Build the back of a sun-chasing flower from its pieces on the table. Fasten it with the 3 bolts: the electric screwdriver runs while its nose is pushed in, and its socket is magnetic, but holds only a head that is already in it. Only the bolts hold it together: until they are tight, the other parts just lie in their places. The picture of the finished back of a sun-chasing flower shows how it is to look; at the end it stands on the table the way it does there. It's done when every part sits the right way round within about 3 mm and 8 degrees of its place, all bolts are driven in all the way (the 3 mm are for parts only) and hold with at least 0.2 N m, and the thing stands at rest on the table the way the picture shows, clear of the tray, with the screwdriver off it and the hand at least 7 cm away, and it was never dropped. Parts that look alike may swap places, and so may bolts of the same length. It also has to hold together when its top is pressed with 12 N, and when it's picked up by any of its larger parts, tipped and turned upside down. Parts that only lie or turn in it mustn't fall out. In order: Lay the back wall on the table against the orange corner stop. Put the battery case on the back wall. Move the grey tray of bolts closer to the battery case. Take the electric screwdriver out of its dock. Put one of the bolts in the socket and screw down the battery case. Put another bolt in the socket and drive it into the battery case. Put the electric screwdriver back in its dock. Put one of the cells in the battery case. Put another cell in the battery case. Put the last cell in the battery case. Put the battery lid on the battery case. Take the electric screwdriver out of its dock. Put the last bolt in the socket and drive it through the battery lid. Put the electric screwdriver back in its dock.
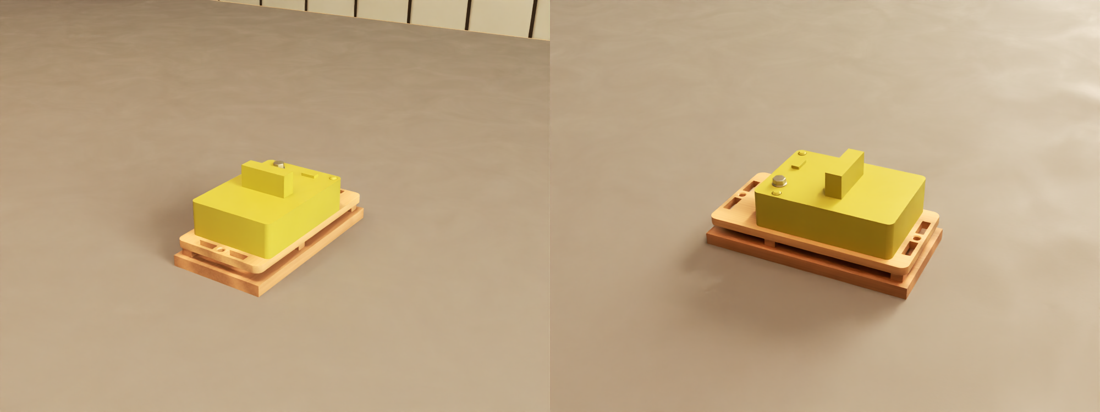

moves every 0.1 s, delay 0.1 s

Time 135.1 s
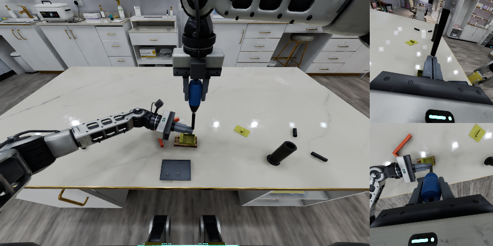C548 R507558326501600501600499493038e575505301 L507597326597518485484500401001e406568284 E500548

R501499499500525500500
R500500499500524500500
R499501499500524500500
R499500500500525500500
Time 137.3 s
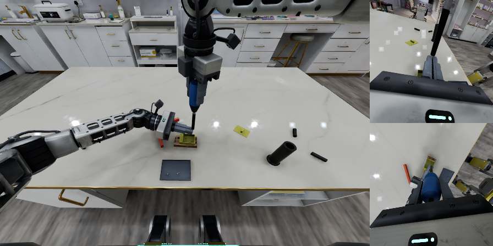C548 R507558326500600501553500415038e574501299 L508597326597518485485500401002e406568284 E500548

L500500500500500500540
L500500500500500500540
L500500500500500500524
hold
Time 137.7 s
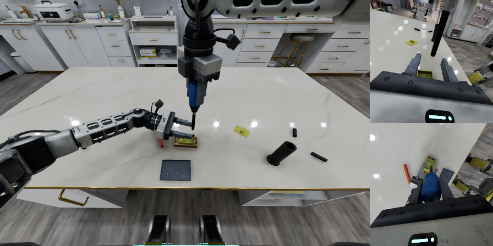C548 R507558326500600501553500415038e574501299 L508597326597518485485500401064e406568284 E500548

hold
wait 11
R500499500500499500500 L500501500
R500500499500496500500 L499504500500499503500
R500502499500493500500 L498508501501498507500
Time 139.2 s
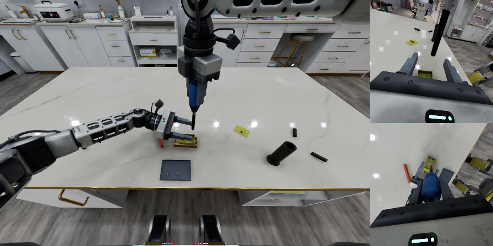C548 R507558326500600501554500416038e574501299 L508597326597519485485500401065e406568284 E500548

R500504499500489500500 L497512502502497512500
R500506500500485500500 L496516503502496516500e494478510
R500507500500483500500 L496520503502496518500
R500507500500482500500 L495521503502496517500
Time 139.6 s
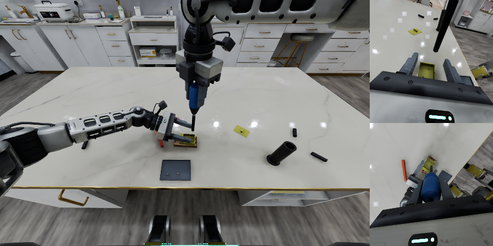C548 R507561326500600501569500427038e575503300 L506603327592537490490500401065e404563287 E500548

R500507500500482500500e500504502 L496519502501497511500
R500508500500482500500 L498516501500498505500
R500508500500482500500 L499514500
R500507500500482500500 L500511500
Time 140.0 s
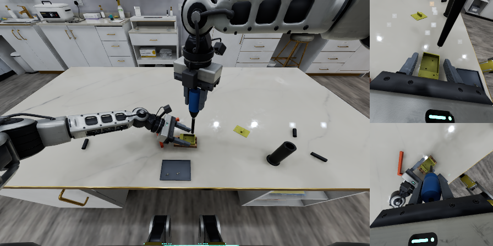C548 R507565326500600501586500448038e575505301 L505611328587550494494500400065e404558290 E500548

R500507500500482500500 L500505500
R500508500500482500500
R500508500500482500500 L500500500
R499508500500482500500
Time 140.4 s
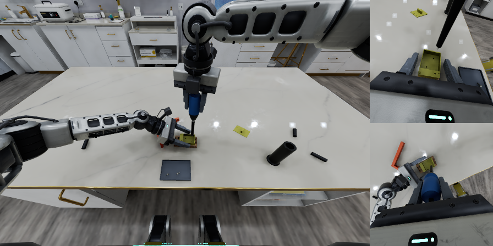C548 R507568326500600501596500473038e575509302 L505613328587550494493500400065e405560289 E500548

R499507500500483500500
R500507499500483500500
R500507499500482500500e500503501
R500507500500482500500
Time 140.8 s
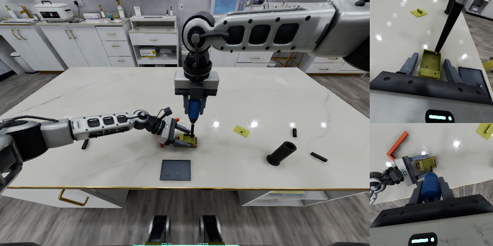C548 R507572326500600500600500500038e575512303 L505613328587550494493500400065e405560289 E500548

R500507500500482500500
R500507500500483500500
R501505500500487500500
R501503500500491500500
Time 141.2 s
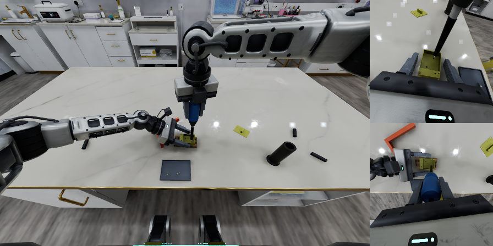C548 R507575326500600500597500525038e576514303 L505613328587550494493500400065e405560289 E500548

R500501500500495500500
hold
hold
L500500500500500500460
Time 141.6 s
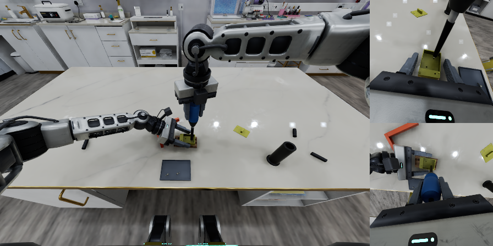C548 R507576326500600500595500531038e576515303 L505613328587550494493500400065e405560289 E500548

L500500500500500500460
L500500500500500500460
L500500500500500500490
L500500500500500500490
L500501500500500500490
L500503500
L500504500
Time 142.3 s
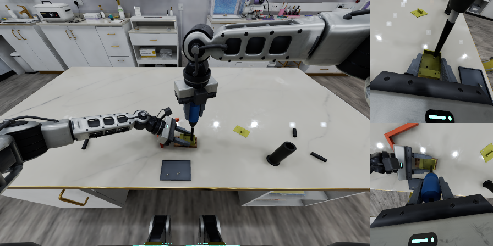C548 R507576326500600500595500531038e576515303 L505613328587550494493500400046e405560289 E500548

L501506500
hold
L501506500500500500500
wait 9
R501501500
R501502500
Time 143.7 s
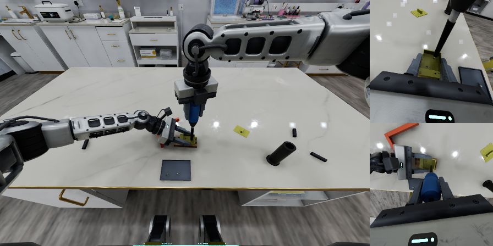C548 R507576326500600500595500531038e576515304 L505614328587550494493500400046e405560290 E500548

R501503500
R500503501
R500503501
R500502500
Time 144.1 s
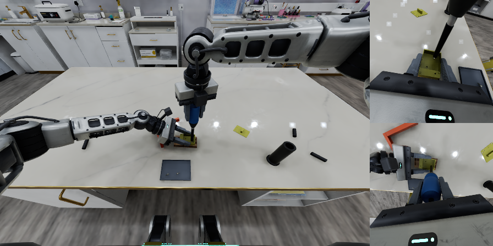C548 R507578326500600500595500531038e576516304 L505613328587550494493500400046e405560290 E500548

R500501500
hold
R501501501
hold
hold
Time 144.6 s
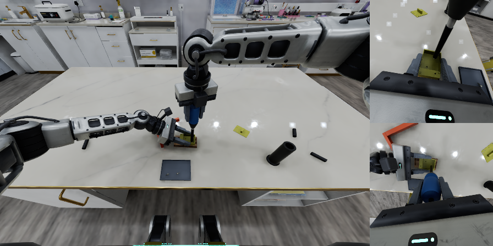C548 R507578326500600500595500531038e576516304 L505614328587550494493500400046e405560290 E500548

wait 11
R500500501
hold
hold
R501500502
hold
hold
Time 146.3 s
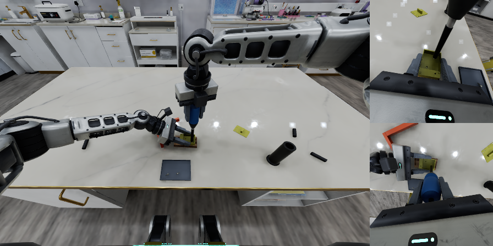C548 R508578326500600500595500531038e576516304 L505613328587550494493500400046e405560290 E500548

R500500501
hold
R500501500
R500501499
hold
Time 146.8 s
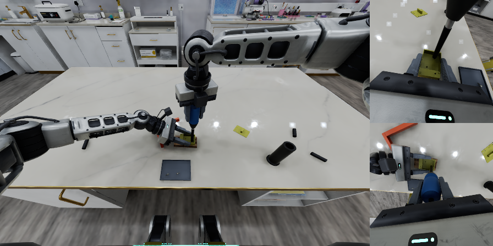C548 R508579326500600500595500531038e576516304 L505613328587550494493500400046e405560290 E500548

hold
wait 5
R500501500
R500502500
R500503500
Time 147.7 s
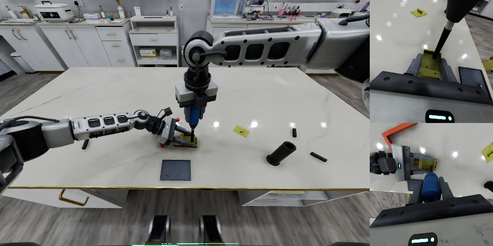C548 R508579326500600501595500531038e576516304 L505613328587550494493500400046e405560290 E500548

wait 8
R500502500
hold
R500503500
hold
R500503500
hold
